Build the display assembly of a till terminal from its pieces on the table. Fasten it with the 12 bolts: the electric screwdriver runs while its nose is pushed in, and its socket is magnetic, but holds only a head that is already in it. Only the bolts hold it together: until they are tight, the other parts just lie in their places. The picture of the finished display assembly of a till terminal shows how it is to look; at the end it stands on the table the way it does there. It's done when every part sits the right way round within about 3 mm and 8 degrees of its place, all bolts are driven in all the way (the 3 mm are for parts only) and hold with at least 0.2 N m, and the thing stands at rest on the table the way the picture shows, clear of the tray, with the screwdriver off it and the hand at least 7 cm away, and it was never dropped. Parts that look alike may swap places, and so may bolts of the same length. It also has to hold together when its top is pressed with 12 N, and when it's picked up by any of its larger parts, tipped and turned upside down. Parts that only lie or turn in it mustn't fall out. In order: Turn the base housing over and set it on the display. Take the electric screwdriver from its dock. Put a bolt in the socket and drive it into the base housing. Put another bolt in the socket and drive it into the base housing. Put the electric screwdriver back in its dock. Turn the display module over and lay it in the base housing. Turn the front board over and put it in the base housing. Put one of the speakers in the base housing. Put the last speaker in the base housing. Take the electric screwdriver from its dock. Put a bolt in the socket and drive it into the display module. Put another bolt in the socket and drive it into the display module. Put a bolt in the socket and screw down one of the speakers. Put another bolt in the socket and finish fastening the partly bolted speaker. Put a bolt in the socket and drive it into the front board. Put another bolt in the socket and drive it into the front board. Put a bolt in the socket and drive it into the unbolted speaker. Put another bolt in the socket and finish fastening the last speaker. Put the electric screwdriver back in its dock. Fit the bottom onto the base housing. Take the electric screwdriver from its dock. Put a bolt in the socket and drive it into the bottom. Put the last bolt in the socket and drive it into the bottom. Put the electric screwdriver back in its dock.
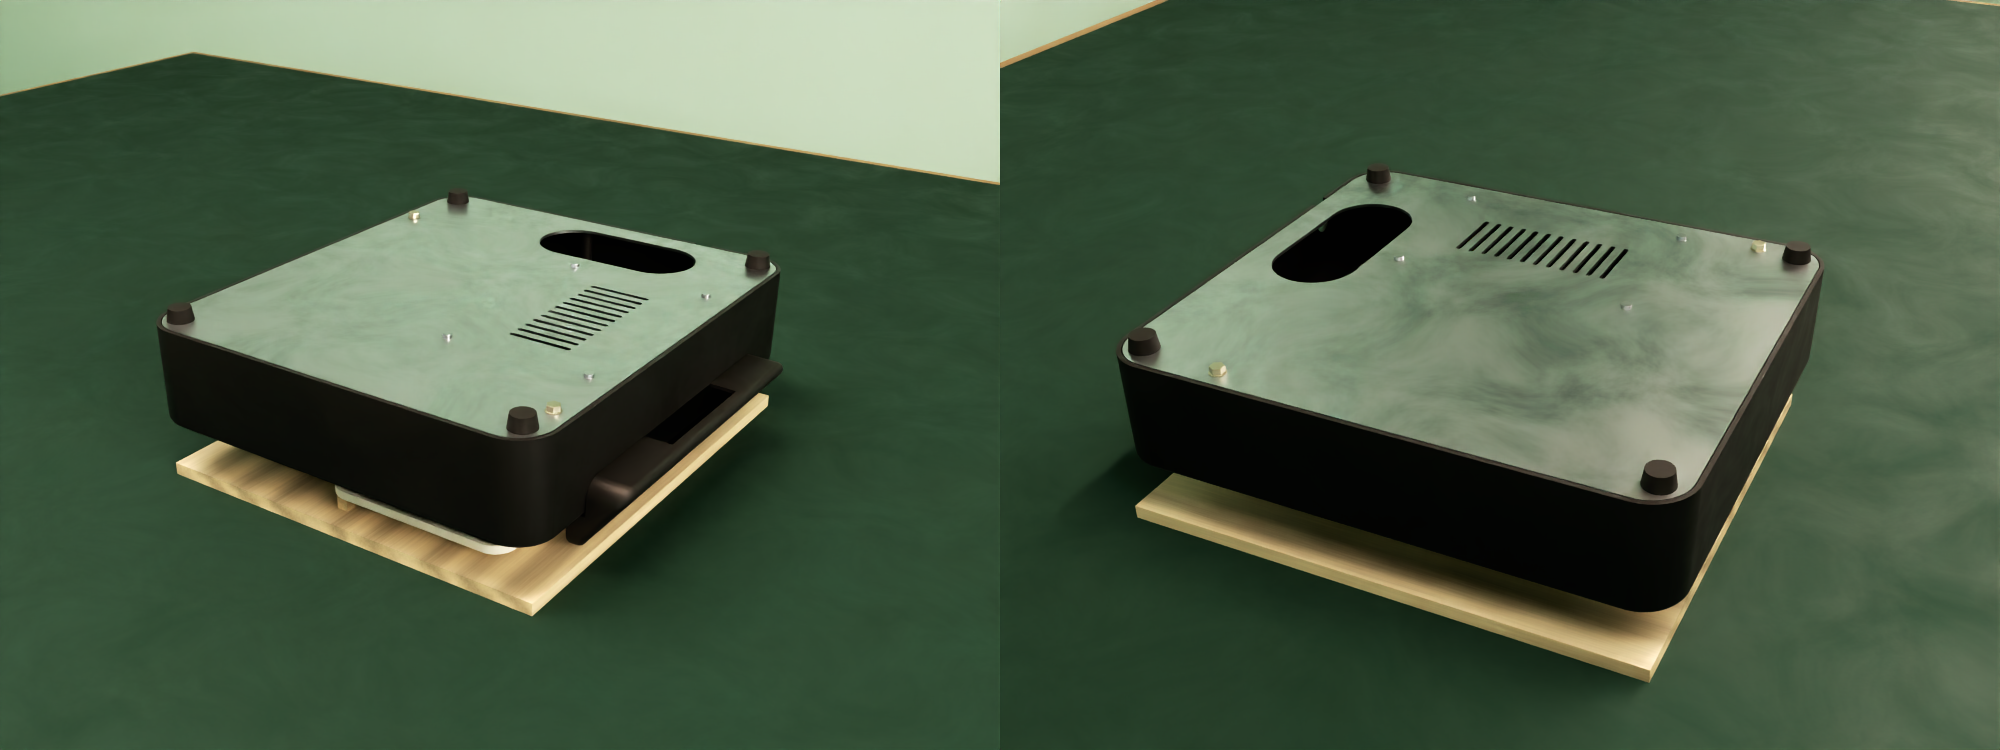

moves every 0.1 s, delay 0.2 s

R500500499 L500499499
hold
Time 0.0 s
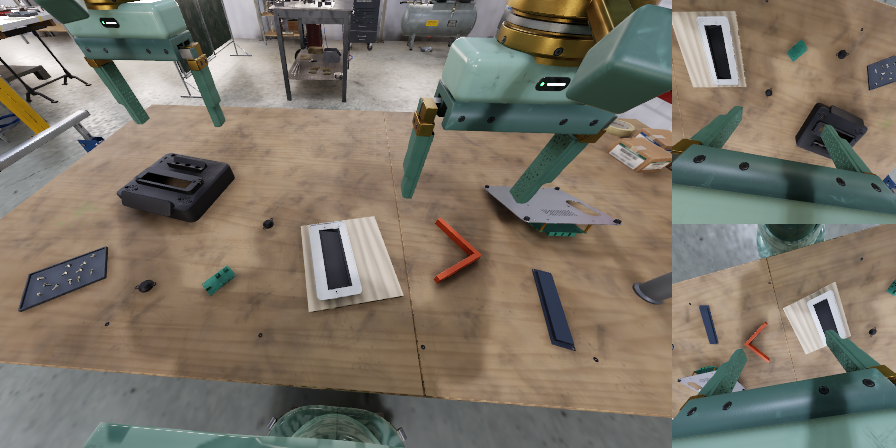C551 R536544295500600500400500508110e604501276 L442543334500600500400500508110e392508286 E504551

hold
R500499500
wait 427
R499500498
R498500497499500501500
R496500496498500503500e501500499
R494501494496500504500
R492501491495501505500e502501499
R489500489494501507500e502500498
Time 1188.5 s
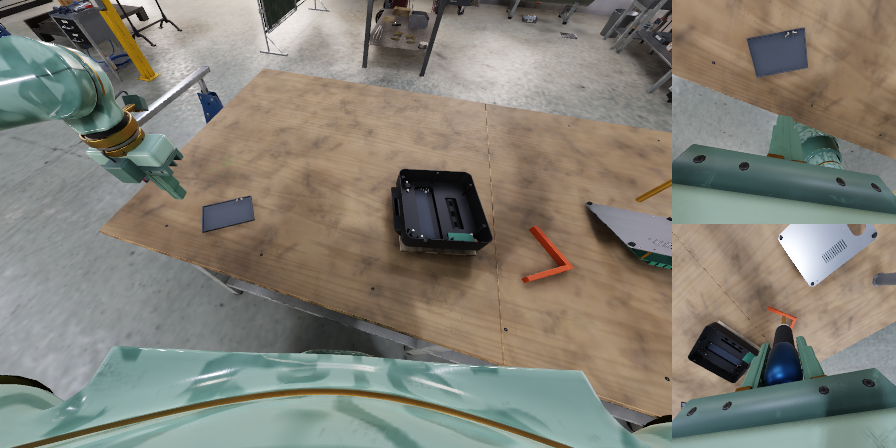C558 R655554319499600500575501434035e633527256 L420589323505600502599495490000e370529268 E503558

hold
hold
hold
hold
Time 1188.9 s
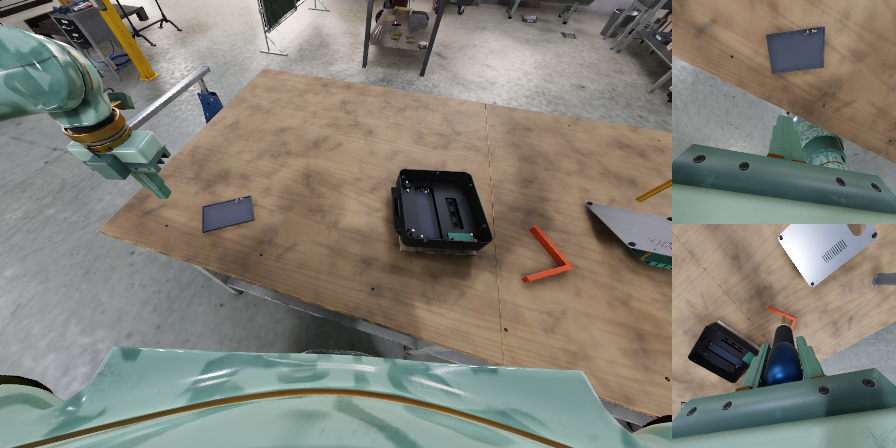C558 R655554319499600500575501434035e633527256 L415588322500600499600500494000e369529267 E503558

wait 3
B500497498
B499490492
B498479483
B497469475
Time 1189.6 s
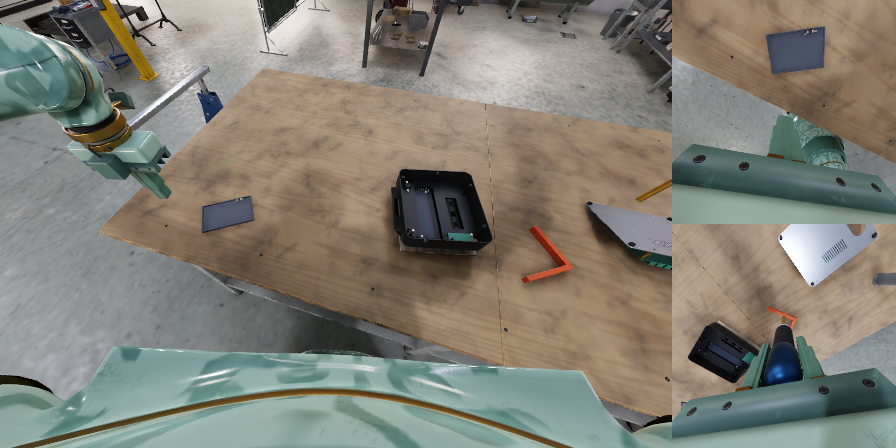C558 R655554319499600500575501434035e633527256 L415588322500600499600500494000e370529267 E503558

B496461469
B496455465
B495451462
B495450460
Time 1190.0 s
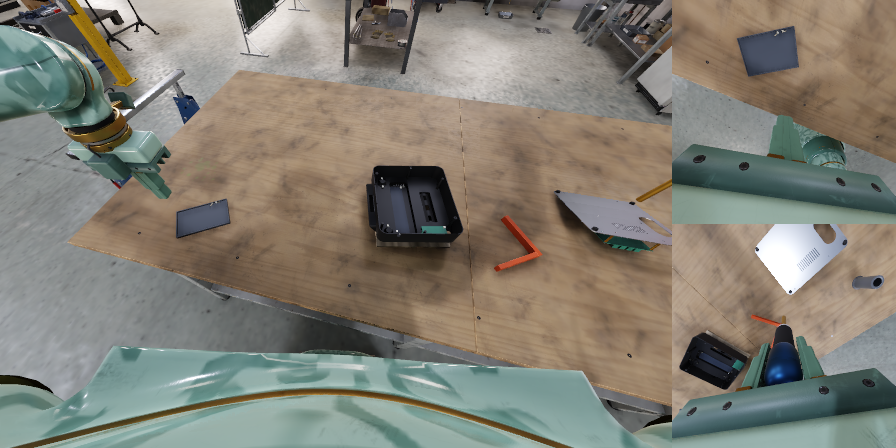C558 R655554319499600500575501434035e633527256 L415588322500600498600500494000e369529267 E503558

B495450460
B495453463
B496459467
B497466473
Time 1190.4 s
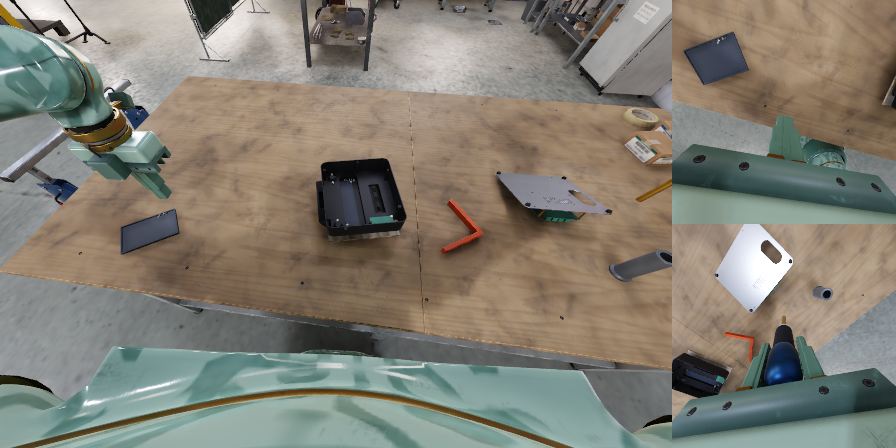C558 R655554319499600500575501434035e633527256 L415588322500600498600500494000e369529267 E503558

B498475480
B498486489
hold
hold
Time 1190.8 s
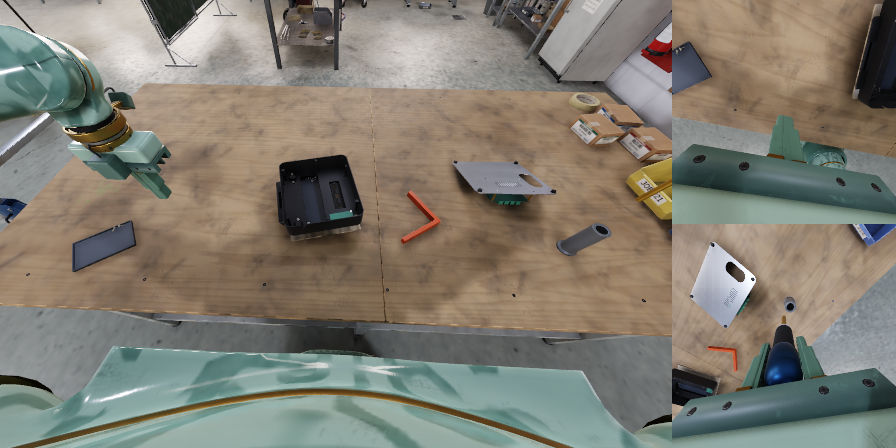C558 R655554319498600500575501434035e632527257 L415588322499600498600501494000e369529267 E503558

hold
hold
hold
hold
